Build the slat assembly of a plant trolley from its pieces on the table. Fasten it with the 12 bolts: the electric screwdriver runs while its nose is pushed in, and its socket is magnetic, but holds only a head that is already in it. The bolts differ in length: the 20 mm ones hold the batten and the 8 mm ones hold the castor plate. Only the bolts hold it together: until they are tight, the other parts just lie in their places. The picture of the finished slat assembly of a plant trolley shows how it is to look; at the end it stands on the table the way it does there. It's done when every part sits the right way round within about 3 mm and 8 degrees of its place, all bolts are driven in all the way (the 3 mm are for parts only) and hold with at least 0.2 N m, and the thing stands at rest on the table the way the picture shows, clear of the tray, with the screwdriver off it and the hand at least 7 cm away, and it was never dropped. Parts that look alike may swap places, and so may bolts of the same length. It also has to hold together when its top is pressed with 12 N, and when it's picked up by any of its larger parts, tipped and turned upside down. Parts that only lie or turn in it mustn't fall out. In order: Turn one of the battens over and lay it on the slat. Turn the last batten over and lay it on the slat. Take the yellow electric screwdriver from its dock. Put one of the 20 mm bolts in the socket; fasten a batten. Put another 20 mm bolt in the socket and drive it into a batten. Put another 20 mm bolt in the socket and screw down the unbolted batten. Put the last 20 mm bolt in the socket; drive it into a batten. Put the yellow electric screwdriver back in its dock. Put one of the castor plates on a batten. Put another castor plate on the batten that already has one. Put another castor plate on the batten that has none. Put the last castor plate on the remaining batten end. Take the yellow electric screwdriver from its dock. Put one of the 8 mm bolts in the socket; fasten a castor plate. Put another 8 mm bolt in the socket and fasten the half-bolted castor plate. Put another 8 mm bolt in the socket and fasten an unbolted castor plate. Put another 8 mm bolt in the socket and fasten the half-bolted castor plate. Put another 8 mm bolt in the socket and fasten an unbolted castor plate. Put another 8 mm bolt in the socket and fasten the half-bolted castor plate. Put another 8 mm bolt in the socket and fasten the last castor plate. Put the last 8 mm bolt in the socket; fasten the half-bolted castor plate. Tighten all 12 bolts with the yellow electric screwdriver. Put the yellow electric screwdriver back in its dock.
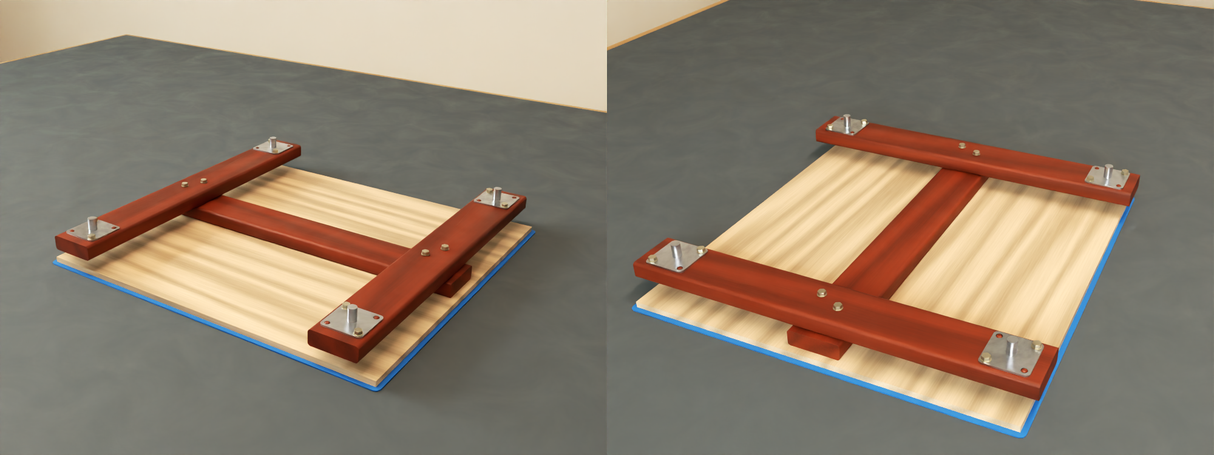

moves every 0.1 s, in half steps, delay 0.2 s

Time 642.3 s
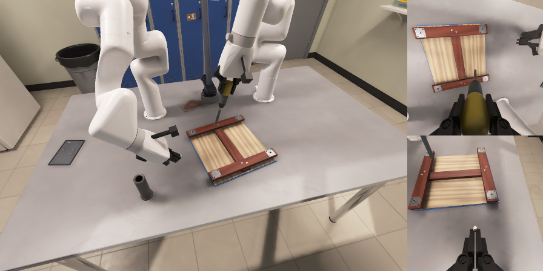C545 R473634356561577519530500405002e438528433 L519590397477597494407476473034e587523495

L445476412490512514500
L445478412491512512500
L451486420493510511500
L454496433493508511500
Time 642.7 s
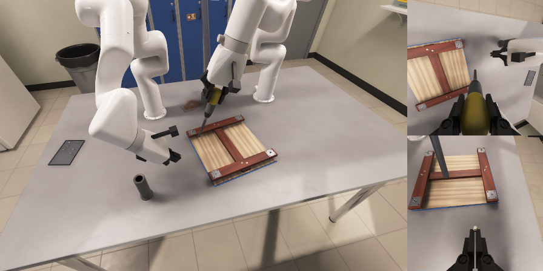C545 R473634356561577519530500405002e438528433 L507586378467594491407466483034e583526476

L464506451493506509500
L473516470494504507500
L482522483
L488522491
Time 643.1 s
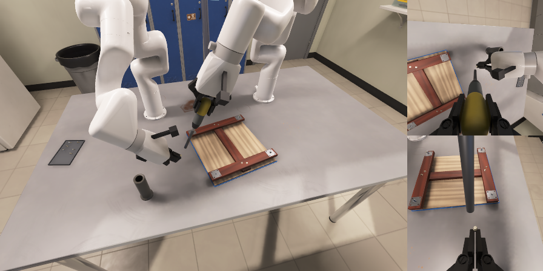C545 R473634356561577519530500405002e438528433 L498586364461591489409460490034e579531462

L491520495
L496516499
R500498500 L498510501
L498506501
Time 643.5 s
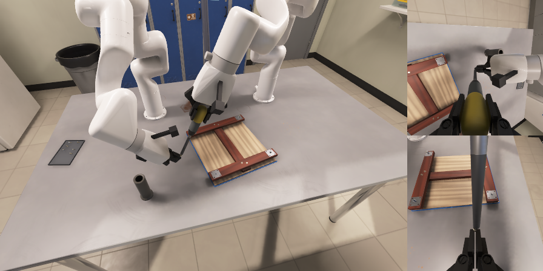C545 R473634356561577519530500405002e438528433 L496591362460591488409459491034e578533459

hold
hold
hold
hold
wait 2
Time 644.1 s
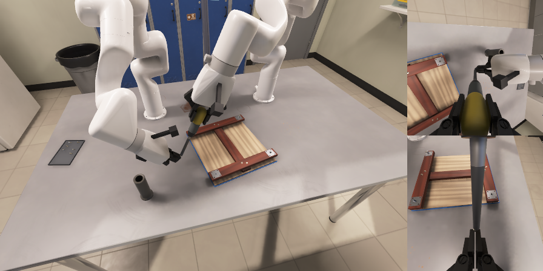C545 R473633356561577519530500405002e438528433 L496593362460591488409459491034e578533459

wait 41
L498502501
hold
L497502503
L497502503502496501500
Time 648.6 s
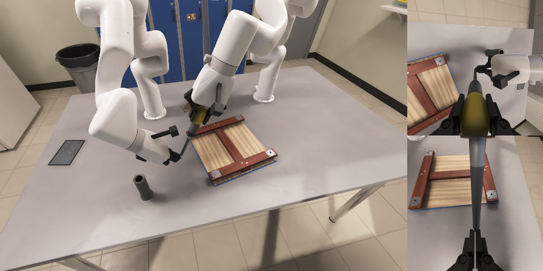C545 R473633356561577519530500405002e438528433 L496593363460591488409459491034e578533459

L498502501508484502500
L498502499515470506500
L500500500521452508500
L498500499527440507500
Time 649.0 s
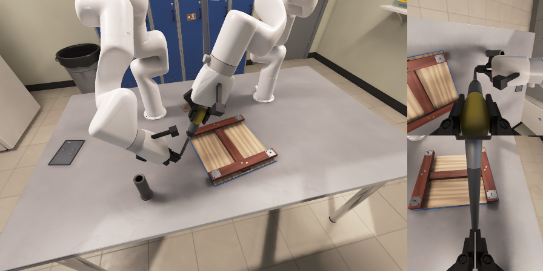C545 R473634356561577519530500405002e438528433 L495593363460591488411459482034e578533459

L498498499529436508500
L500498500528436510500
R500500500 L500498500526438509500
L498498501527436507500
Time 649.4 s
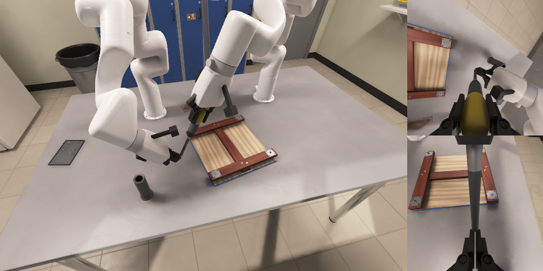C545 R473633356561577519530500405002e438528433 L495593363460591488432462437034e577533460

L498498499528436510500
L501498498526444509500
L501500498519460507500
L498500499510478503500
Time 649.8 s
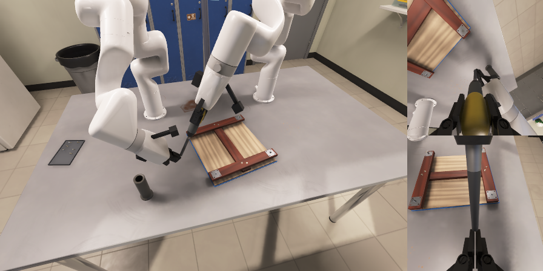C545 R473633356561577519530500405002e438528433 L495593363460591487472475407034e576533461

L498500499502492501500
L501500498498502501500
hold
L500500500
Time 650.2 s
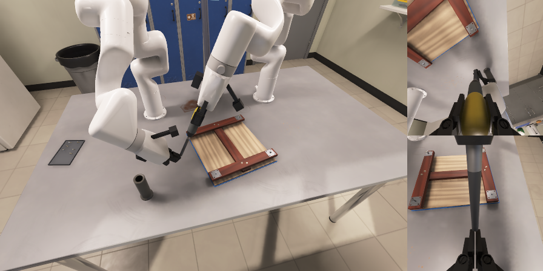C545 R473633356561577519530500405002e438528433 L495593363460591487486480403034e575533461

hold
hold
hold
hold
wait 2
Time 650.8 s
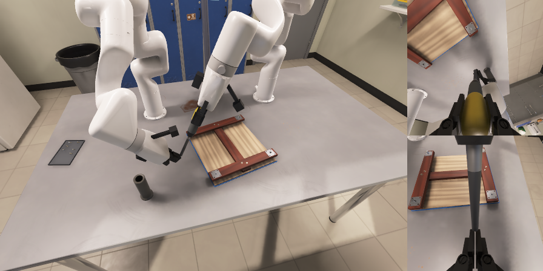C545 R473634356561577519530500405002e438528433 L495593363460591487485480403034e575533461

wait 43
R500500500500500500514
R500500500500500500503
hold
R496500499 L500494500
R492502498 L502492501
R484504498502502501500 L507488504500502500500
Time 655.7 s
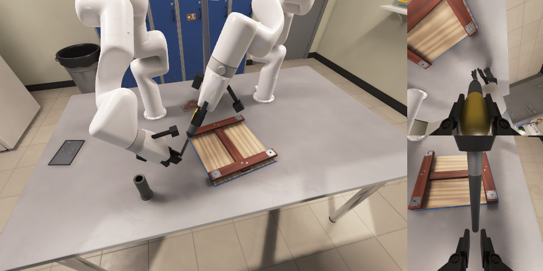C545 R473633356561577519530500405021e438528433 L495594363460591487485480403034e575533461

R477504500504504501500 L514488510501504498500
R465504507507512504500 L520488524497508495500
R456504517514520510500 L529494539496512493500
R450504530519528514500 L535496553496516491500
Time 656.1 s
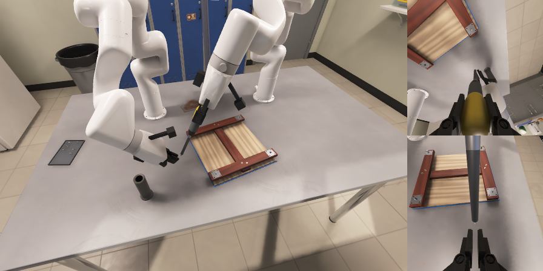C545 R470634356561577519529501404008e438528433 L496592364460591488484480403034e576532462

R447506543525536515500 L544502566495522486500
R440508552526544518500 L549506578496526484500
R442506559528546520500 L552510583497528482500
R441506556528548520500 L555512579497528482500
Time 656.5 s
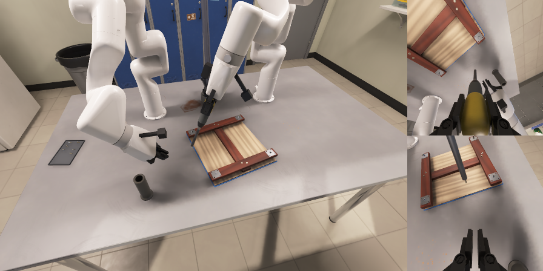C545 R459635362557580518507517402008e434526438 L504591375466593489470478407034e581527472

R440506554528548518500 L554510581497528482500
R440504554528550518500 L556512582498528483500
R441506554528552520500 L558516584500530484500
R438508553526552520500 L557518586500530484500
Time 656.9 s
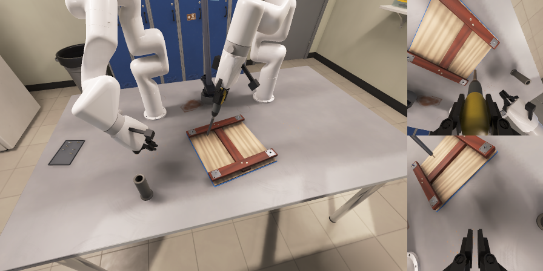C545 R447636374552584515469535412008e427524451 L515594392476597492449480416034e586523487

R435506555524550519500 L558516584500528485500
R431508554524552519500 L557514586502530484500
R431510547522554517500 L558514584502530484500
R430512543520552516500 L550514576504526487500e537516556
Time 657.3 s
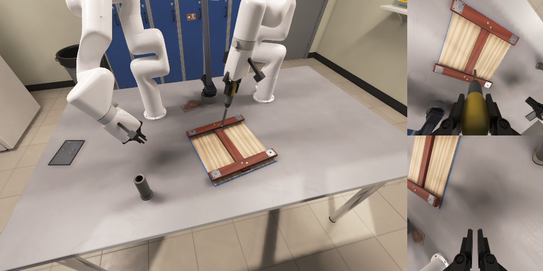C545 R433638386546588513434543439008e421524464 L528598411486599495430487430034e593524504

R427512538520552518500 L544520566503522488500
R423512537522554518500 L536524551503520490500
R421508530520554516500 L523524535504514493500
R422508528519556515500 L515522521504508495500
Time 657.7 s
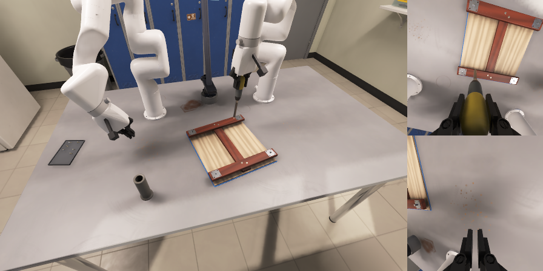C545 R418640395539591510411541478008e422525473 L539602428496600498417496445034e600527517

R423510524516556517500 L508522510
R420512519516556517500 L501518504
R418512511515556514500 L499512502
R420508503513556514500 L500504500
